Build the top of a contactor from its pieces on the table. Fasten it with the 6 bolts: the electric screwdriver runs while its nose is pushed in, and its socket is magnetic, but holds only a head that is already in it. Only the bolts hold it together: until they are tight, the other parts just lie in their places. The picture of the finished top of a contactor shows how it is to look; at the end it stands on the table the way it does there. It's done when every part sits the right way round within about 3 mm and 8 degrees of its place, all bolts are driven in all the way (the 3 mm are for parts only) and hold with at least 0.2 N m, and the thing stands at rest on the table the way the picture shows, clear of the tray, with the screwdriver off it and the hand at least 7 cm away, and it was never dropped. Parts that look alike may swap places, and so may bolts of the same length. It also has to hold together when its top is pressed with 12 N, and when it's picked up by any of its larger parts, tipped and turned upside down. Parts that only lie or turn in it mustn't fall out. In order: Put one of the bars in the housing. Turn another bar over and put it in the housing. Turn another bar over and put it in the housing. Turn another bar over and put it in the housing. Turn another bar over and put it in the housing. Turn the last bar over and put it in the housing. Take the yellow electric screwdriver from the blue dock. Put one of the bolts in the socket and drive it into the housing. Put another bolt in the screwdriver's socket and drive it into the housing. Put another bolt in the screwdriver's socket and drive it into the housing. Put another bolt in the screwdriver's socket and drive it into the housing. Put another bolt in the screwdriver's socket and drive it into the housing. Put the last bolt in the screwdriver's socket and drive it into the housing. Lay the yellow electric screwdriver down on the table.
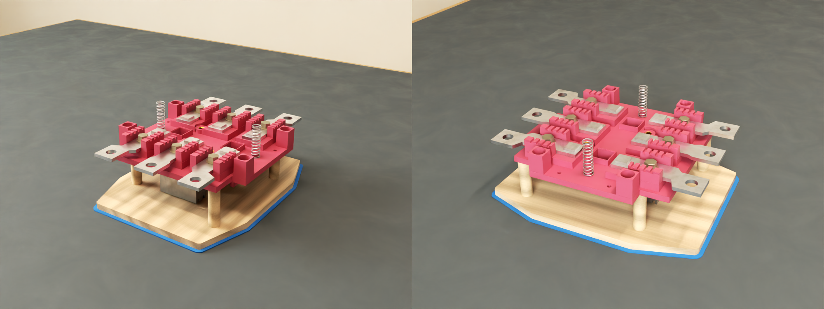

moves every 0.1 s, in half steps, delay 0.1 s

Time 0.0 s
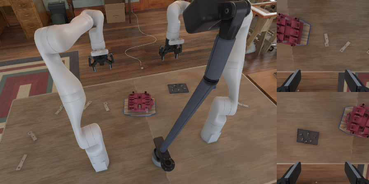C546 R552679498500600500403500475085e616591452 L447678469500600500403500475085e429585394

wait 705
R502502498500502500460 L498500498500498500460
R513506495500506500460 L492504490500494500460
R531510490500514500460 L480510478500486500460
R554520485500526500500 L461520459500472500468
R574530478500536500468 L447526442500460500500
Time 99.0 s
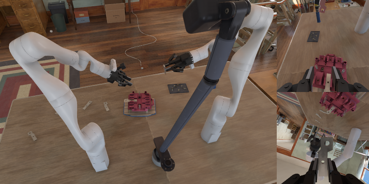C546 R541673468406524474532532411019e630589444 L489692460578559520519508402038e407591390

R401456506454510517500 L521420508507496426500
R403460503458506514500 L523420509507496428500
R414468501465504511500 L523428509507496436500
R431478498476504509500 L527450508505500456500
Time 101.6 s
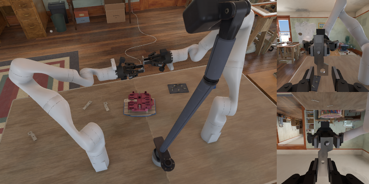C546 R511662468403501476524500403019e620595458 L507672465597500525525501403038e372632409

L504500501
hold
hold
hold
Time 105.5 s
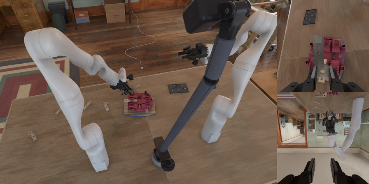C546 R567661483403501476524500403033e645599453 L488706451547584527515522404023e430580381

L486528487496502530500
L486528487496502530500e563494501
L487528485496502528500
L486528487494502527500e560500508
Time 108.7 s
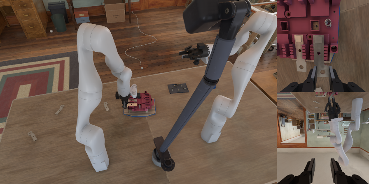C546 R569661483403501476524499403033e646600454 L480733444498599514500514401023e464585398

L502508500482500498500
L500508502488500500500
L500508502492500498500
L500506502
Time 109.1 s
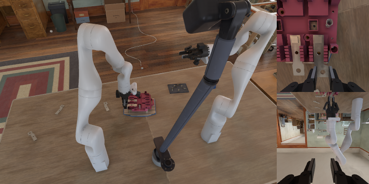C546 R569661483403501476524499403033e646600453 L480734444499600501500501400023e462588405

L498504502500500500500
hold
hold
hold
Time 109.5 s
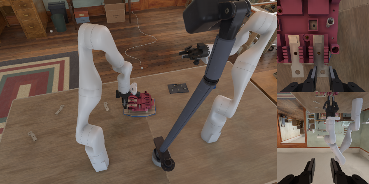C546 R569661483403501476524500403033e646600453 L480735445499600499500499400023e462589406

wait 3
L500500500500500500514
L500500500500500500511
hold
hold
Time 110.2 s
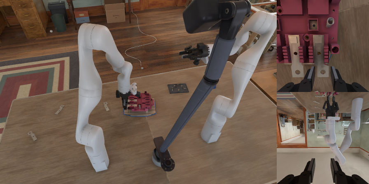C546 R569661483403501476524499403033e646600454 L480735445499600499500499400033e462589406

hold
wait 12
L500496500
L500486500
L500472500
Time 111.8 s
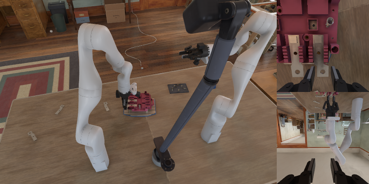C546 R569661483403501475525499403033e646600454 L480734445499600499500499400034e462589406

L493460503500506500500
L487456503500512500500
L476462507498520500500
L465476509498526500500
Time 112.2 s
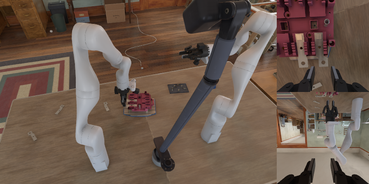C546 R569661483403501475524500403033e646600454 L478726445499600500494500400034e459586401

L456490513498532498500
L456498513498536498500
L456506515498538500500
L458514514498540500500
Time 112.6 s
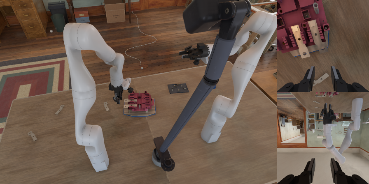C546 R569661483403501476524499403033e646600454 L470724448500600499470499405034e452585400

L458520514498540498500
L456522513498540498500
L456524513500540498500
L454526513500540498500
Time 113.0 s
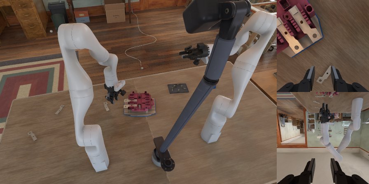C546 R569661483403501476524499403033e646600453 L460728451500600498444499417034e445587404

L454526513498542498500
L452526513498542500500
L455524511500540500500
L457522510500536498500e466516515
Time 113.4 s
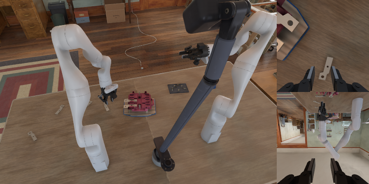C546 R569661483403501476524500403033e646600453 L451733453501600497421499438034e436591409

L467518510500528498500
L478512508500520498500
L491506504500510500500
hold
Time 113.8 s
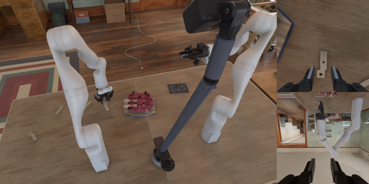C546 R569661483403501476524500403033e646600453 L445737455502600497411500454034e429594412

hold
hold
hold
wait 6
L500510502
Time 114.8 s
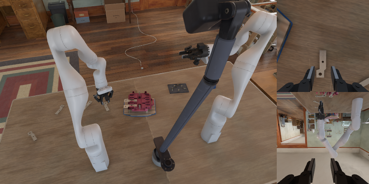C546 R569661483403501475525499403033e646600454 L444737455501600497411500454034e429594412

L500522502
L500540500
L500548500
L500544500
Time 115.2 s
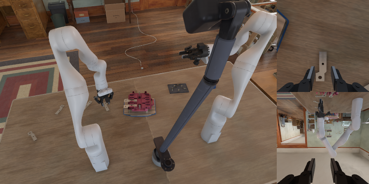C546 R569661483403501476524499403033e646600454 L444743455501600497411500454034e429596416

L500532500
L500520500
L500514498
L500506502
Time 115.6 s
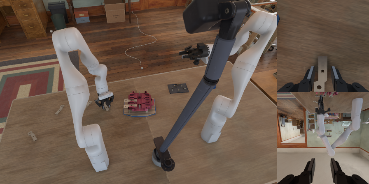C546 R569661483403501476524499403033e646600453 L444749455501600497411500454034e429601422

hold
hold
L500500500500500500480
hold
hold
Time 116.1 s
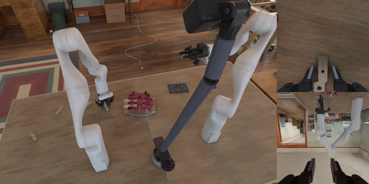C546 R569661483403501476524500403033e646600454 L444750455501600497411500454034e429601422

hold
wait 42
L500500500
L500486498
L500468498500498498500
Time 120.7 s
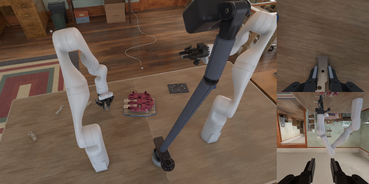C546 R569661483403501476524500403033e646600454 L444749455501600497411500454019e429601422

L505444505503488495500
L513432507502476488500
L523430509502458478500
R498500500500500500504 L531436510500442469500
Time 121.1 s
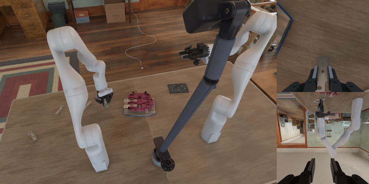C546 R569661483403501475525500403033e646600454 L445739456505600499415504447019e427595414

R490502498506500501500 L532440511497436463500e457484450
R481504494516500503500 L534442513494436460500
R468506487527500508500 L534444511490436459500
R459506483535500509500 L536444512486436458500
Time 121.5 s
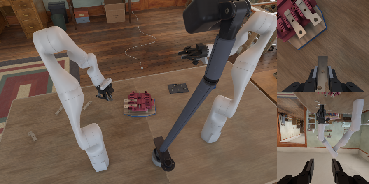C546 R567661483403501476524505403037e646600454 L452727457527596504448519416019e420591403

R451506482539500510500 L536440514482438458500
R448506483543500509500 L536440516478442457500
R449506481543500509500 L538440516474444456500
R451506480543500511500 L536444514472446456500
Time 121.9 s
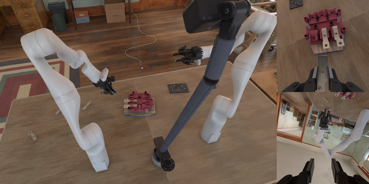C546 R557663479403500475524533408037e644599454 L460714460550586510495515401019e414590396

R451506480543500511500 L534444511468448455500
R451506482541502510500 L535442509465450454500
R449506481541502510500 L537442510463452453500
R449508481541500510500 L537442510461456451500
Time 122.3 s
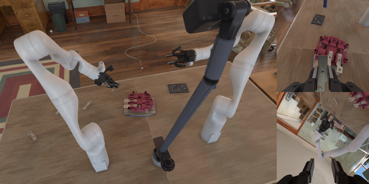C546 R548664475403500475521558421037e642599455 L466704462567572515529493405019e409591394

R449506481541500510500 L535444509457460450500
R451506482541502508500 L532442513455464450500
R453506482541502508500 L531442510453468450500
R452506484539500510500 L529442510451470449500
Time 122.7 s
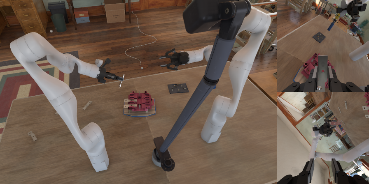C546 R537666471403500475515580442037e639600458 L474691464583552520547454425019e404593394

R452506484539500510500 L533442509447474448500
R452508484539500510500 L535444509447480448500
R452508484537502510500 L533442509447484448500
R450506486537502510500 L532442511447486450500
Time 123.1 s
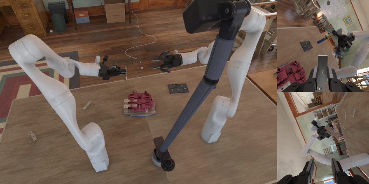C546 R525667467403500475508595471037e636601461 L481678466594525523533413462019e400598397

R448504483535500507500e482508517 L539450510452492455500
R450504484531500506500 L545460511463496464500
R460502488520502504500 L541476510478498477500
R467500491 L535490507492498490500
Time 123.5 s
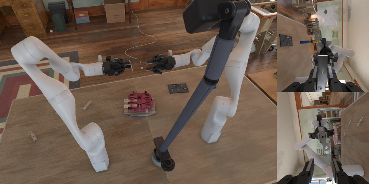C546 R515669464403501475502600496037e632603465 L489667469597503525504400496019e397603403

R482500498 L520498504
R492500498500500500500
hold
hold
